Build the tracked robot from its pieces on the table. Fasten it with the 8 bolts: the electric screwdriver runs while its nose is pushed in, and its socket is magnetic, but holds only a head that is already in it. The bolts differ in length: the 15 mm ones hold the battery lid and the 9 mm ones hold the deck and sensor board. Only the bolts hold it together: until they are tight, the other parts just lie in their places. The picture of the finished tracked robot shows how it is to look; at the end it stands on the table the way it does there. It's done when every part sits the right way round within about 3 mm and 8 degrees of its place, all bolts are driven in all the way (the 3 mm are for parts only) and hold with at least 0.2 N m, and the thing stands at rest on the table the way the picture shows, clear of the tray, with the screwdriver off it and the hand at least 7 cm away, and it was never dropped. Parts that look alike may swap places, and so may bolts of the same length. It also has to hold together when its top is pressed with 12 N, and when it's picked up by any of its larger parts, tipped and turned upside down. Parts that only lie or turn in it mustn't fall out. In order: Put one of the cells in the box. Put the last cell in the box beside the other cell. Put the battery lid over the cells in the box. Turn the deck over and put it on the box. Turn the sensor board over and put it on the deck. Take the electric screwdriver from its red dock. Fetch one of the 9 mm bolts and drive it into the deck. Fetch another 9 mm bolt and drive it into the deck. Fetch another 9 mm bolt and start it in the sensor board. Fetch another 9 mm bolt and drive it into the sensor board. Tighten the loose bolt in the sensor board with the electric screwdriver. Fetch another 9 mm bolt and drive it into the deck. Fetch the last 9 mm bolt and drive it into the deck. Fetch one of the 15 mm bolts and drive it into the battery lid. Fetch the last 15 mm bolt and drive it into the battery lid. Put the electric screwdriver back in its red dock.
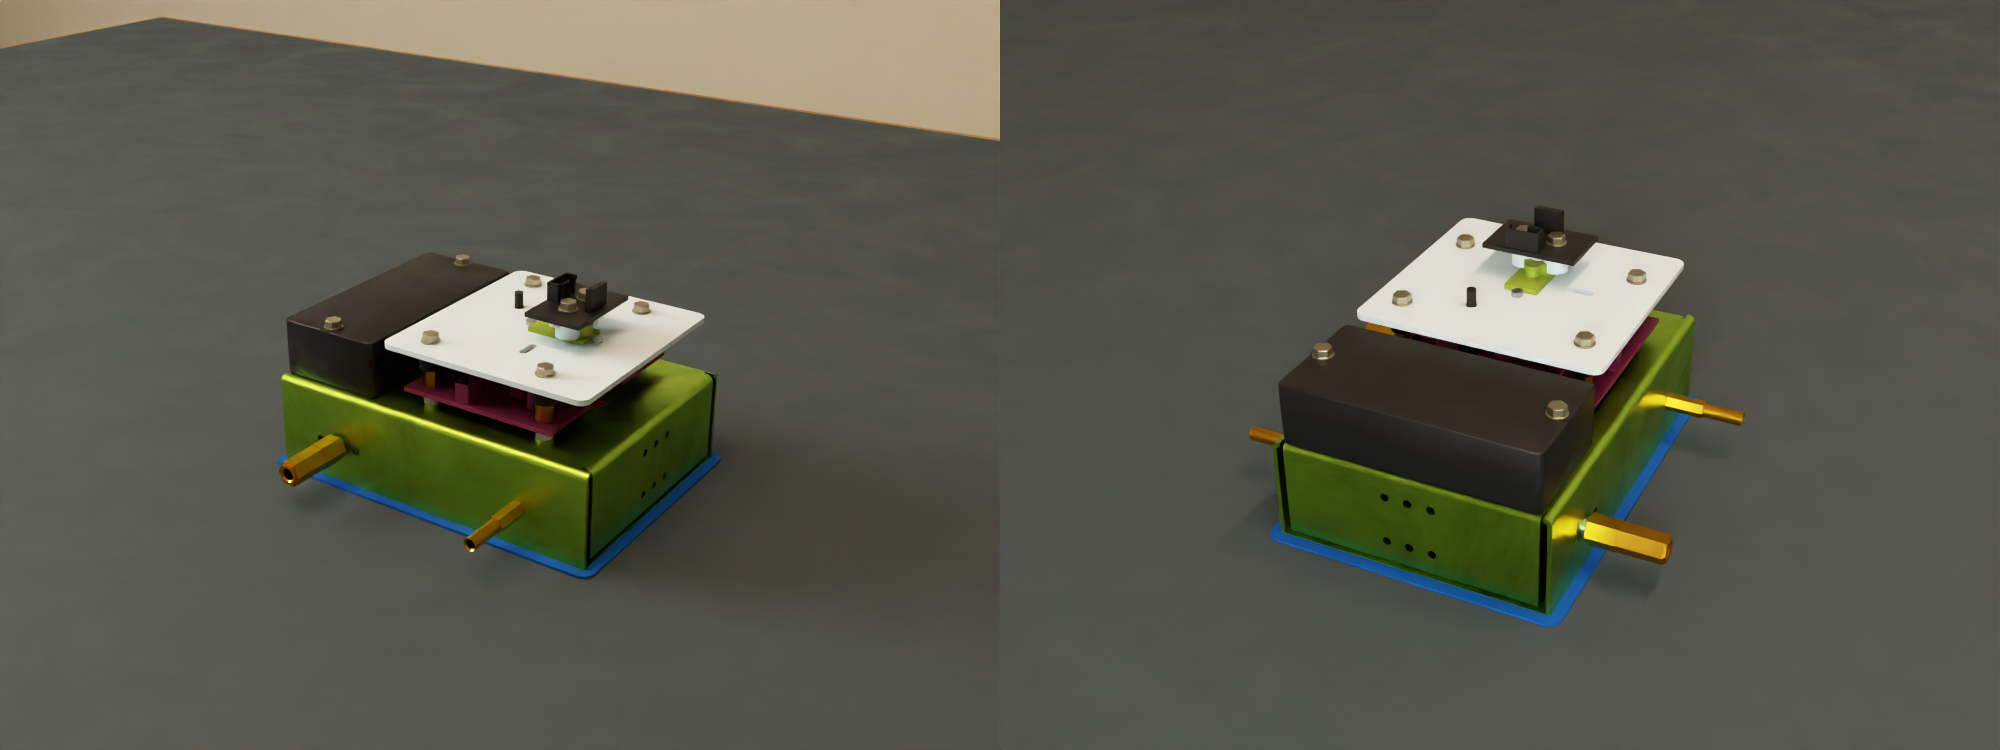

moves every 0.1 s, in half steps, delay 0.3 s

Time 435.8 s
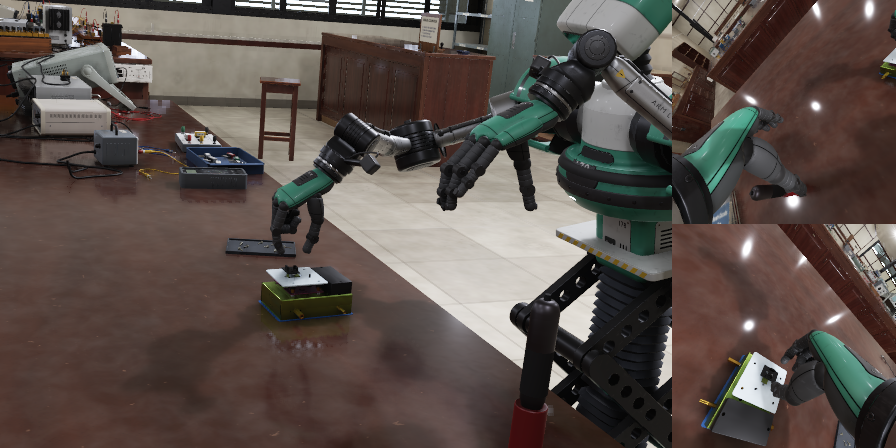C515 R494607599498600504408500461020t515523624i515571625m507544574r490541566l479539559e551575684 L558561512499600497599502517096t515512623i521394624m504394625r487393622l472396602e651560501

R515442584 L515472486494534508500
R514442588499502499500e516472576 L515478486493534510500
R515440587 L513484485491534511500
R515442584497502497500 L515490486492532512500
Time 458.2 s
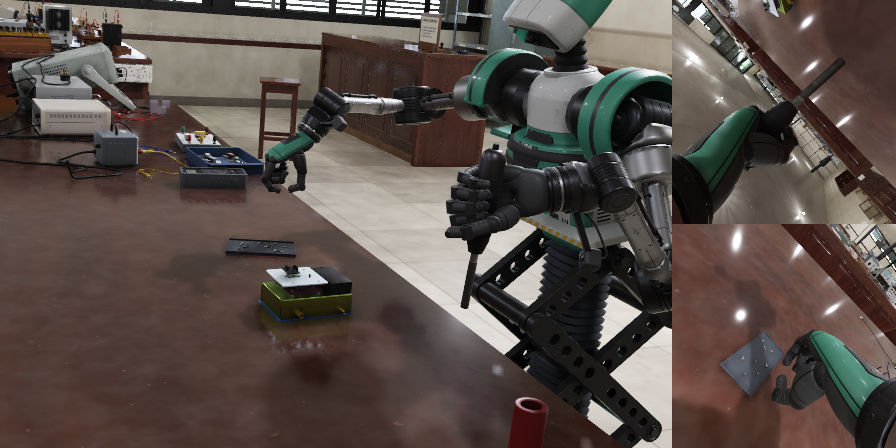C515 R484608695501600500406501465007t518530607i518561608m507544574r490541566l479539559e557565773 L545567505425511434564483425000t535438603i520465570m505466571r491470568l479470568e645601566

Rt502513494i503488493m500500497r500500497l501500497
Rt501511496i501493497m500500497r500500497l501501497
Rt499497503i498509505m499500502r500500502l500500502 Lm499490484
Rr500499503l499500503
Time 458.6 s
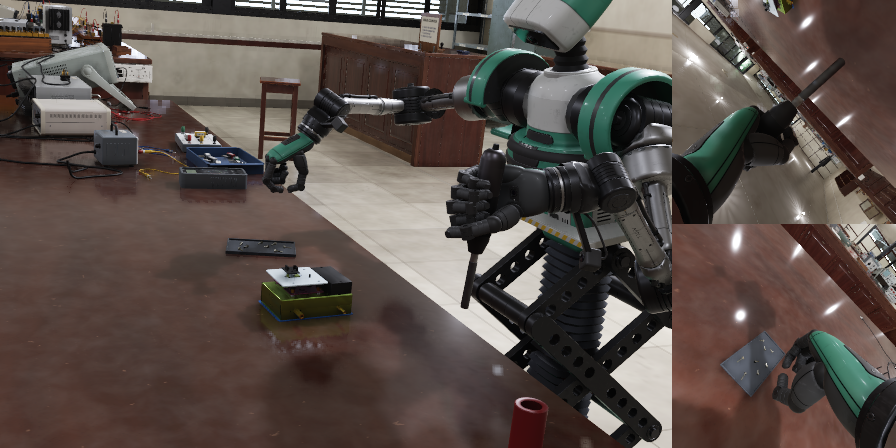C515 R484609695501600500406501465000t518536603i520551603m507544571r490541564l479539557e557565773 L545567504425511434564483425000t535438603i519465570m505466571r491470568l479470568e645601566

Rt499496504l500500504
Rt500498502m500500502r500500502
hold
hold
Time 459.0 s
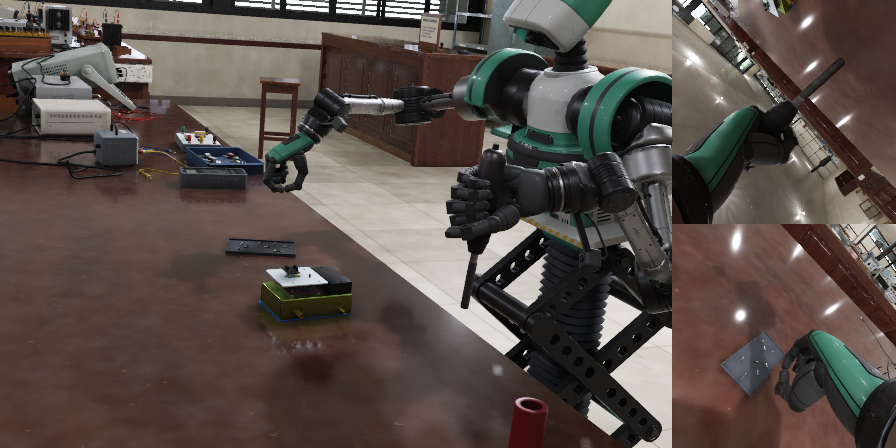C515 R484608695501600500406501465000t518537604i519556606m506544572r490540564l479539558e557565773 L545567504425511434564483425000t535438603i519465570m505466571r491470568l479470568e645601566

hold
Lm500490483
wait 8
Lm499490484
hold
hold
hold
Li500491488
hold
hold
hold
hold
hold
hold
R497502500499498501500t500499500i500502500
R489508494499492501500
R476518486499486501500
R463528475496478501500t500499500
